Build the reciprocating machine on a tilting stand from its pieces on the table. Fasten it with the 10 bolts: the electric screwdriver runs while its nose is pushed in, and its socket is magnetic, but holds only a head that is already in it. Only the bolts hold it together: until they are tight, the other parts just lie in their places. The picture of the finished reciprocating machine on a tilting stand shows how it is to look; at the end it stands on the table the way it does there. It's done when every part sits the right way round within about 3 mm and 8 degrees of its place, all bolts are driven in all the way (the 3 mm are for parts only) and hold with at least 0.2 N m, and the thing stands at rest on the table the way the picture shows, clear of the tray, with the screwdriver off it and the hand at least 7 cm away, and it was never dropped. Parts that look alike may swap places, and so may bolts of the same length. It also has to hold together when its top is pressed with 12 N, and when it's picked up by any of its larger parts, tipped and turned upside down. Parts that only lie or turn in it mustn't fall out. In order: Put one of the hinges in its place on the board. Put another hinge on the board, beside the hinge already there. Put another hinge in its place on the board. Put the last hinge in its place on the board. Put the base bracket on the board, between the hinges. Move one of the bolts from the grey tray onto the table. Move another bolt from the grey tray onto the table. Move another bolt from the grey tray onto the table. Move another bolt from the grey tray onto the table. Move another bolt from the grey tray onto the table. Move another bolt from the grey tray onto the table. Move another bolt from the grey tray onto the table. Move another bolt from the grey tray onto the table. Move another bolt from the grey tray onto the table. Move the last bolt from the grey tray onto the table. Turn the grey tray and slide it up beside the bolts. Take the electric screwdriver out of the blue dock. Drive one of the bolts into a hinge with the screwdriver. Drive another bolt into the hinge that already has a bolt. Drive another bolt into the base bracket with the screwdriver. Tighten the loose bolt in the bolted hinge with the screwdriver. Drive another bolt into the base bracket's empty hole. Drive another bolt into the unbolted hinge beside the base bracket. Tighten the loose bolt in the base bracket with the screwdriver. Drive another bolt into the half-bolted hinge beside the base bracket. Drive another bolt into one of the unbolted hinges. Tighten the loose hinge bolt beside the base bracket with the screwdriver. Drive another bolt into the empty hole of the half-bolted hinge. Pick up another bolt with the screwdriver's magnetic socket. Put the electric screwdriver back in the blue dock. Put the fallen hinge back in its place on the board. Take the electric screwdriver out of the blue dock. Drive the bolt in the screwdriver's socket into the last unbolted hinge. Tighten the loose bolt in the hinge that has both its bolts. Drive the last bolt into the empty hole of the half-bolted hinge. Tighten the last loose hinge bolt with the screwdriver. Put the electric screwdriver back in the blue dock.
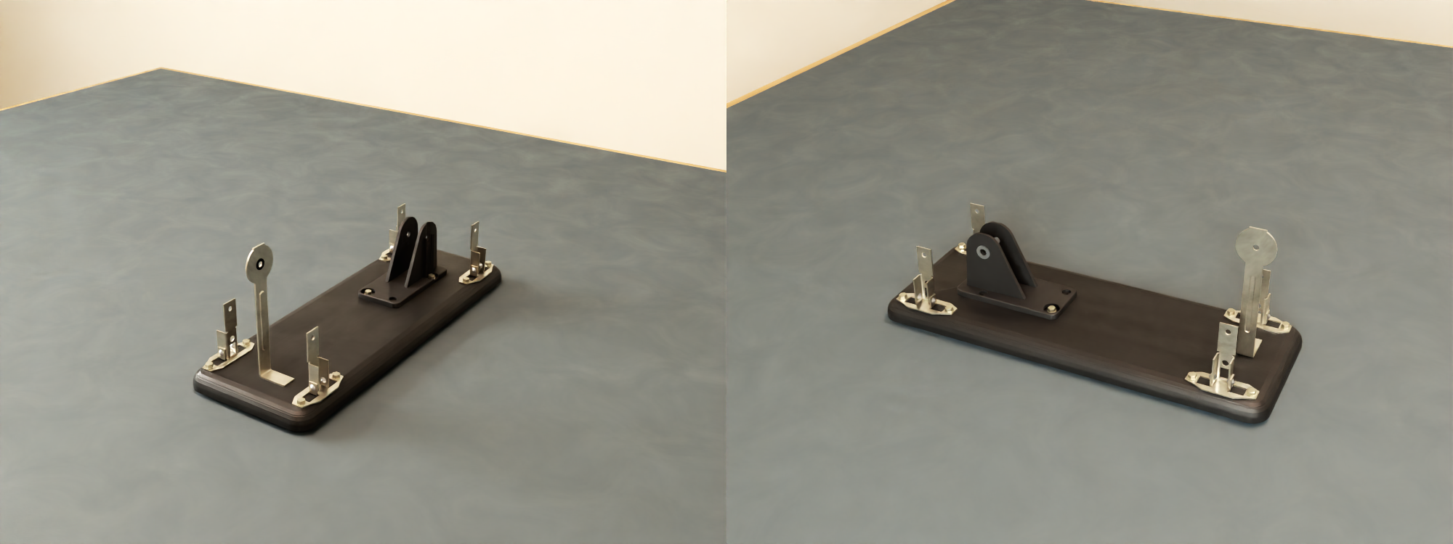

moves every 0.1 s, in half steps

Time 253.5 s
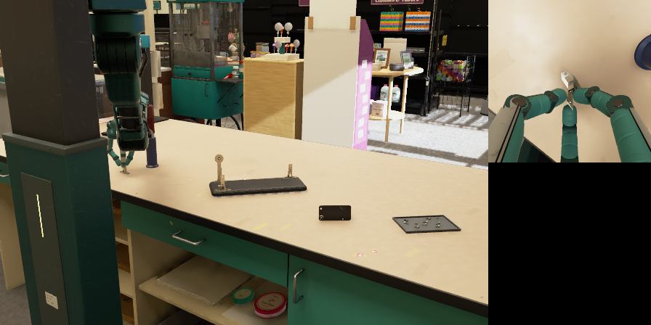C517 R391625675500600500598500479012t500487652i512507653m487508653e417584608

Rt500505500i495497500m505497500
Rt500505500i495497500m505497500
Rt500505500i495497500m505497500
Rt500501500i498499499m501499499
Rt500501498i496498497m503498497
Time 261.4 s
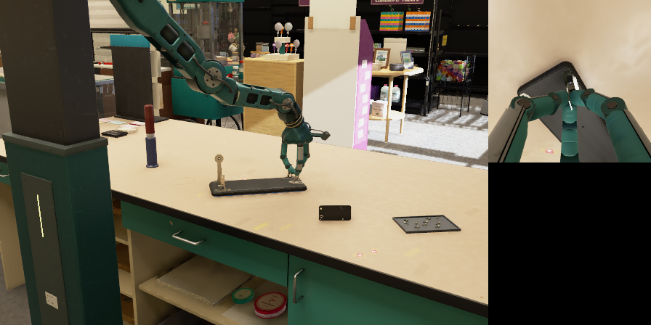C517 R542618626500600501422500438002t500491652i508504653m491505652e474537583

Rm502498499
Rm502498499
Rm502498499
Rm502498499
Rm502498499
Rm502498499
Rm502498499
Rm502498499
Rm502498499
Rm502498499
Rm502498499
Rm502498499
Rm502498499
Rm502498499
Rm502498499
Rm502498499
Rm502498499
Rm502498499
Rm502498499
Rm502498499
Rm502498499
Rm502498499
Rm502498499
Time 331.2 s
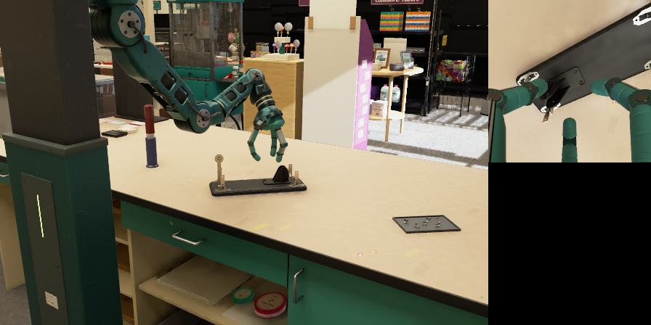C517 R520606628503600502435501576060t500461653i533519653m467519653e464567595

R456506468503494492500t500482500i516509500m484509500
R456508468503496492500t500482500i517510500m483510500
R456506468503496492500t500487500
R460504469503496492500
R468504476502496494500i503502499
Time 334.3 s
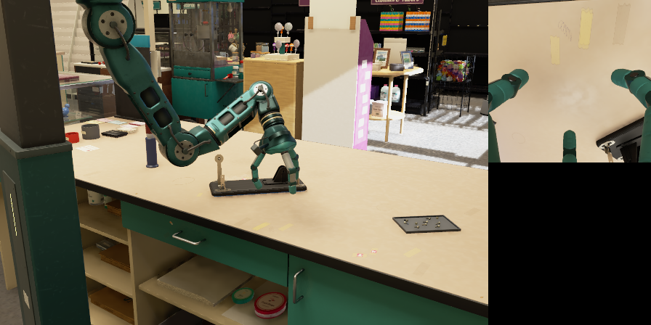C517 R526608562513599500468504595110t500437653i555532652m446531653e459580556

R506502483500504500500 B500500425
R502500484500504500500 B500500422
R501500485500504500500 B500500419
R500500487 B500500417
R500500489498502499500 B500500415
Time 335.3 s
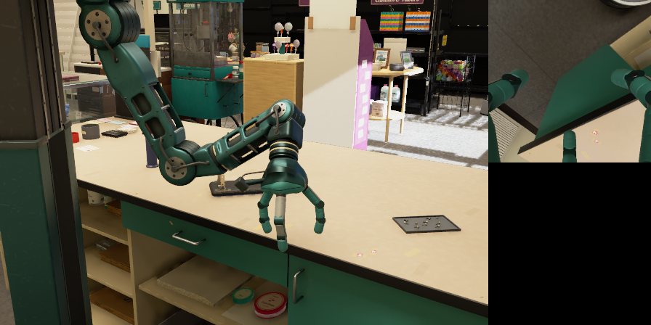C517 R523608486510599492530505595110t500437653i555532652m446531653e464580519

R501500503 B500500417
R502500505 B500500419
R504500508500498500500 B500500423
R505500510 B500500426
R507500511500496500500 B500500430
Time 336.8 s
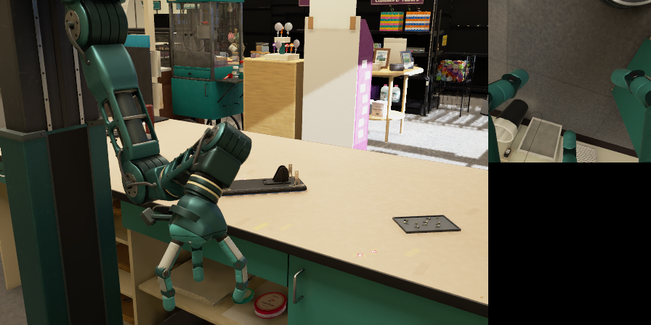C517 R481608430504599488576505564110t500437653i555532652m446531653e450580491

R522500516500494500500
R522500516500494500500 B503500499
R516500514500496500500 B510500500
R512500508500496500500 B518500500
R508502501 B525500501
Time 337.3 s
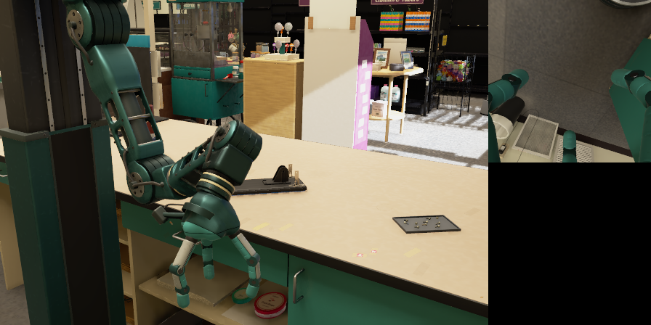C517 R487607431505599487574505567110t500437653i555532652m446531653e454580490

B532500501
R503502499 B539500501
B545500501
B551500500
B557500500
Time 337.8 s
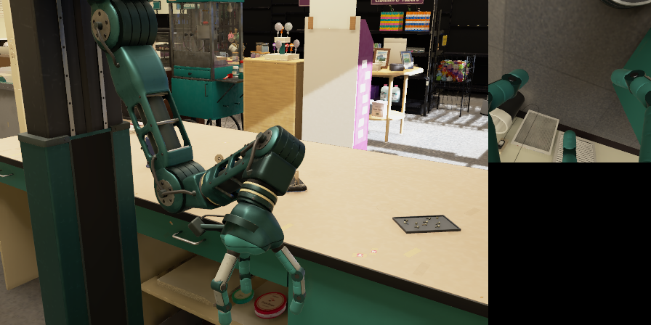C517 R505607419505599488574505568110t500437653i555532652m446531653e471580477

B561500500
B565500501
B568500501
B571500501
B572500500
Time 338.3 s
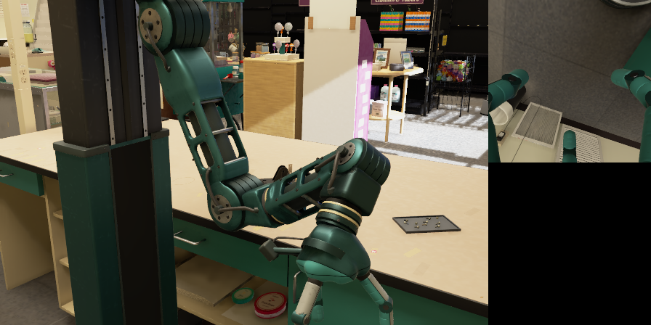C517 R530608399505599488574505568110t500437653i555532652m446531653e500580455

B573500500
B573500500
B572500501
R500500500 B570500501
B568500501
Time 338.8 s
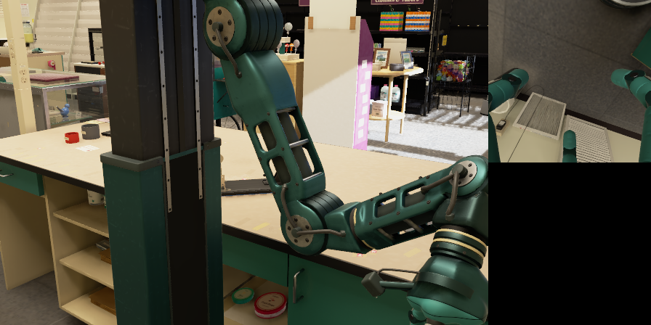C517 R565608374505599488573505568110t500437653i555532652m446531653e530580432

B564500500
B560500500
B556500500
B551500500
B544500500
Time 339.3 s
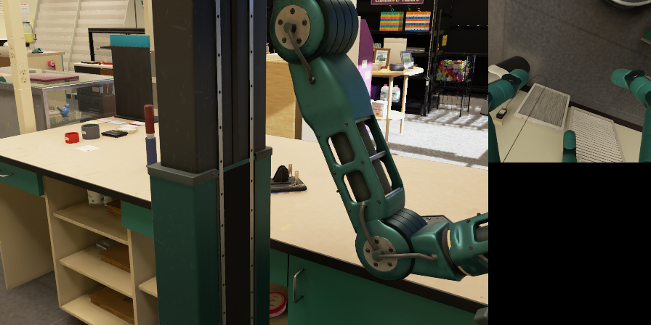C517 R590608355505599488573505568110t500437653i555532652m446531653e556580413

B538500501
B531500501
B524500500
B516500500
B508500500
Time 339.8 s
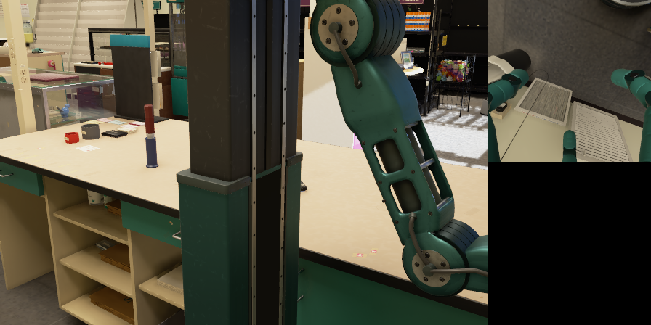C517 R603608345505599488573505568110t500437653i555532652m446531653e568580404

B502500502
R501498504 B500500506
R507498509500498500500 B500500513
R515500512500496500500 B500500520
R520502516500494500500 B500500527
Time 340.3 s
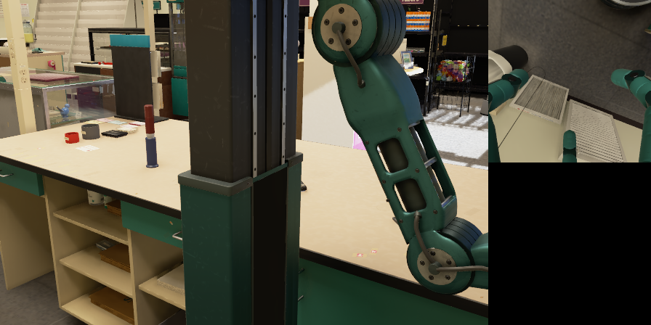C517 R608608349506599488570505571110t500437653i555532652m446531653e570580405

R521500520500494500500 B500500534
R520498522500494500500 B500500541
R519498519500494500500 B500500546
R517500519500494500500 B500500552
R515500518500494500500 B500500558
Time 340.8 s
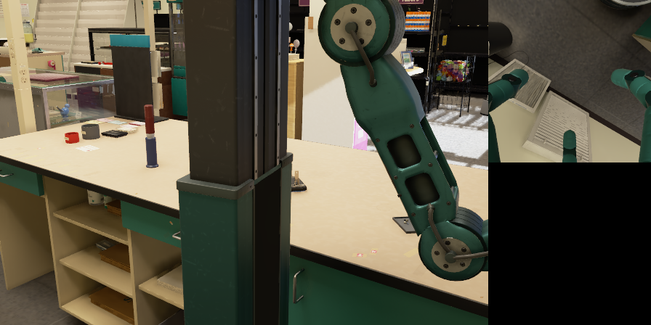C517 R623608367508599489555505583110t500437653i555532652m446531653e577580416

R512500519500494500500 B500500563
R510500519501494498500 B500500567
R509500518501496498500 B500500571
R507500515500496500500 B500500575
R505500515500496500500 B500500578
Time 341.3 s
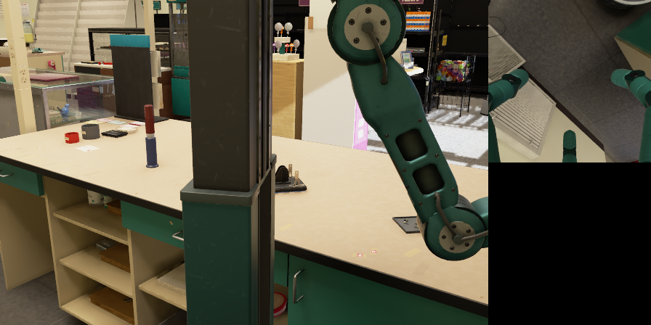C517 R641608399511599492529504596110t500437653i555532652m446531653e581580432

R505500515500496500500 B500500581
R502500513 B500500583
R500500511500498500500 B500500585
R501500509 B500500586
R500500506500498500500 B500500586
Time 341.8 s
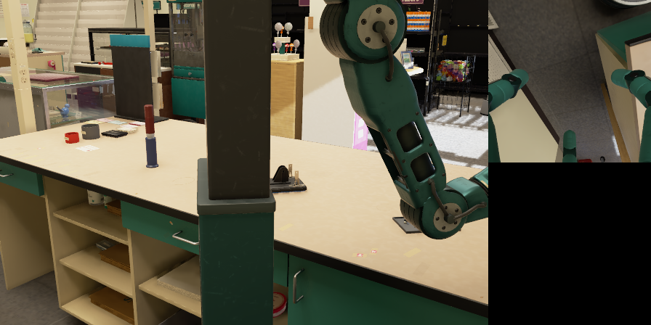C517 R648608444513599496492505600110t500437653i555532652m446531653e581580451

B500500586
R500500500 B500500586
B500500585
R501498498 B500500583
R502498494 B500500579
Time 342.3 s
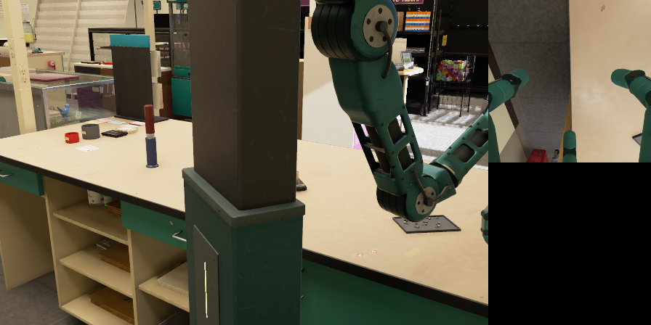C517 R641608483513599500461505592110t500437653i555532652m446531653e575580468

R503500491500502500500 B500500576
R504500489500504500500 B500500573
R504500489 B500500569
R507500487500502500500 B500500565
R509500486500504500500 B500500560
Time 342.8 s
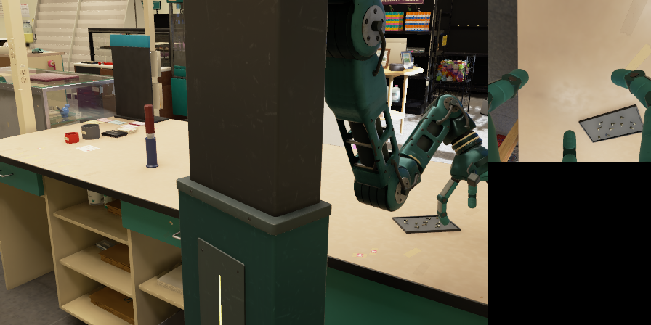C517 R627608509513599504440505580110t500437653i555532652m446531653e567580480

R510500484500506500500 B500500554
R512500483 B500500548
R513500481500504500500 B500500543
R513500481500506500500 B500500537
R515500482500506500500 B500500530
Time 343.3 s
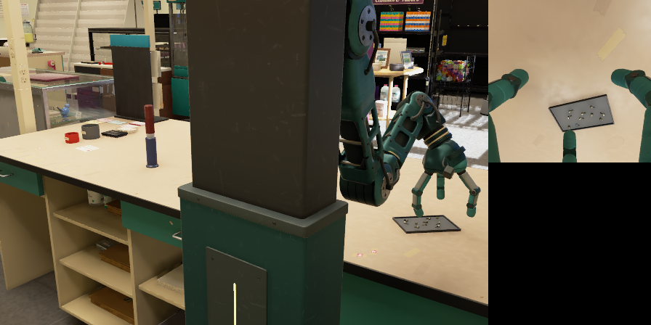C517 R617608522512599505430505571110t500437653i555532652m446531653e561580486

R517500481500506500500 B500500523
R518500479500506500500 B500500516
R518500479500506500500 B500500509
R518500479500506500500 B503500503
R517500481500506500500 B512500500
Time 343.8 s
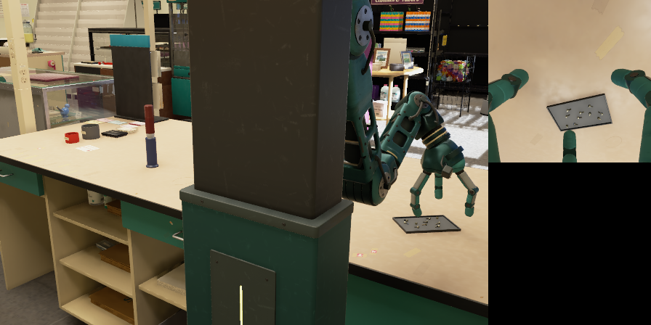C517 R618608522512599505430504572110t500437653i555532652m446531653e561580486

R513500488 B524500499
R510502497500502500500 B528500500
B520500500
hold
R494494492
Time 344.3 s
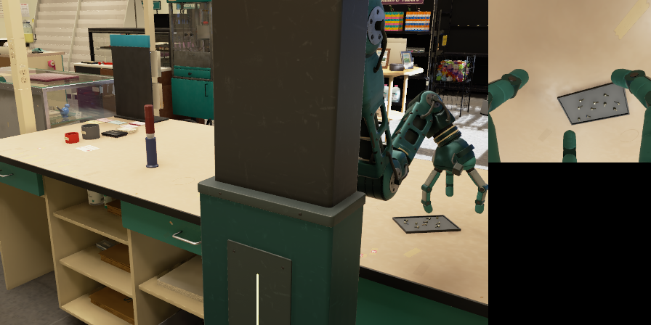C517 R626609529512599505432504573110t500437653i555532652m446531653e567580494

hold
hold
hold
hold
hold
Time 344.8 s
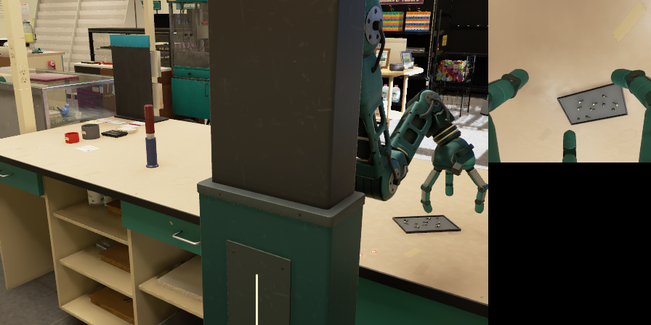C517 R626608528512599505432504573110t500437653i555532652m446531653e567580493

hold
hold
hold
hold
hold
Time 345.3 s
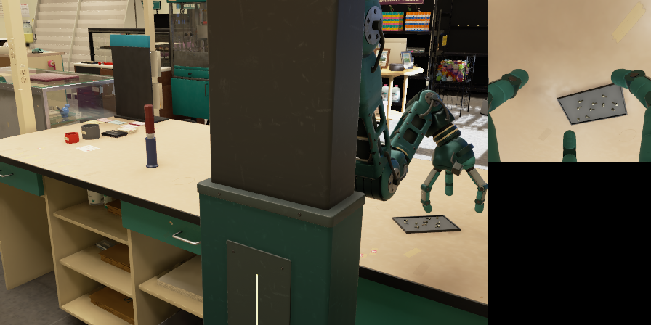C517 R625608528512599505432504573110t500437653i555532652m446531653e567580493

hold
hold
hold
hold
hold
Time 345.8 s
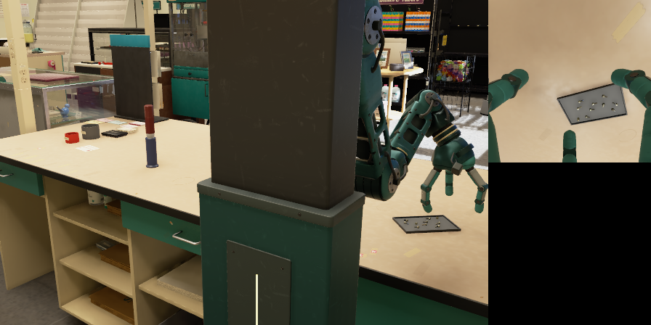C517 R625608528512599505432504573110t500437653i555532652m446531653e567580493

hold
hold
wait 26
Rt500499500m499501500
Rt500495501i504502501m495503501
Rt500490501i511506501m489506501
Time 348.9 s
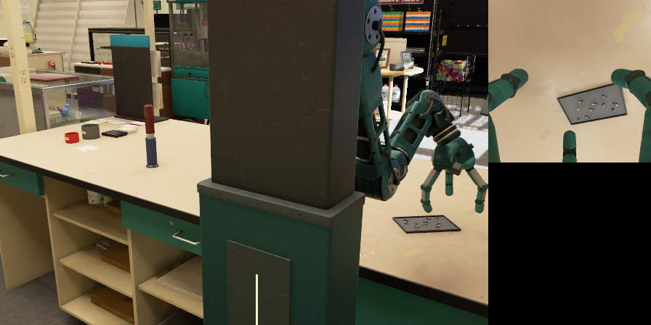C517 R625608528512599505432504573113t500435653i556532653m444532653e567580493

Rt500485501i515509501m485509500
Rt500486500i514508500m487508499
Ri508505499
Rt500493498
hold
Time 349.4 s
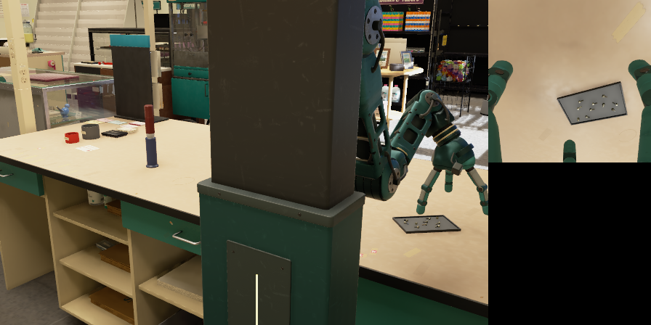C517 R625608528512599505432504573148t500417653i573542653m427542653e567580493

Rt500498499
hold
Rt500501500
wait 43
Rt500502500i499499500m501499500
R496502505500494500500t500507500i494497500m506497500
R492504510500486500500t500512500i490494500m510494500
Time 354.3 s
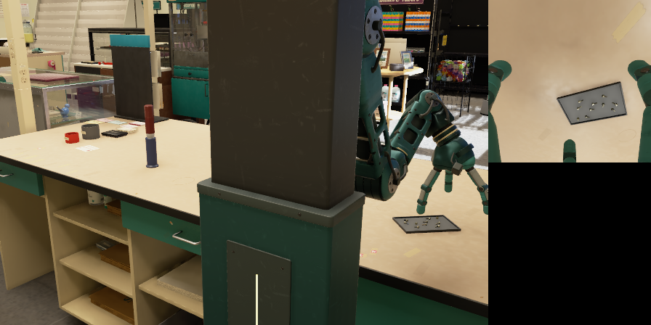C517 R625608528512599505432504573148t500417652i572542653m428542653e567580493

R488508517499478502500t500511500i490494500m510494500
R485512524499472502500t500509500i491495499m509495499
R484512528499466502500t500506500i491495500m509495500
R481512529499464502500t500504500i490495500m510495500
R480512531499464502500t500505500i490494500m510494500
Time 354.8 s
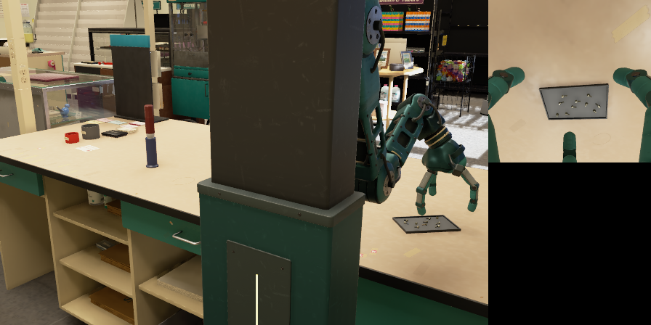C517 R621611535509599507414504551114t500433653i556532653m444532653e564581492

R481512529499466502500t500507500i490494500m510494500
R483512530499466502500t500508500i490494500m510494500
R483514530501464503500t500508500i490494500m510494500
R483514530501464503500t500508500i490494497m510494497
R481512529500464500500t500508500i490494492m510494492
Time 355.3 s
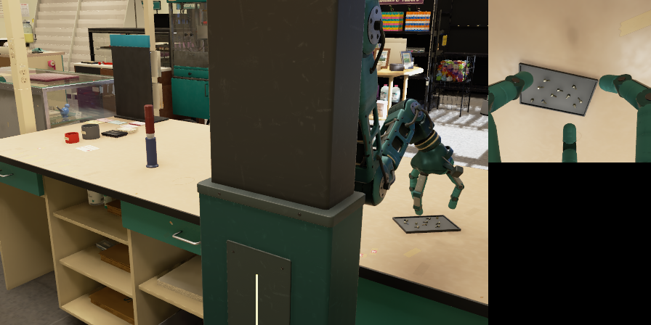C517 R616614543504600509402502520083t500444653i540523652m460523652e561582492

R480510531500464500500t500509500i490494488m510494488
R481512529501464503500t500511498i489494487m510494487
R481514529501466503500t500512493i490494491m510494491
R481514529499466502500t500512489i491495496m509495496
R484512528499466502500t500512486i492495498m508495498
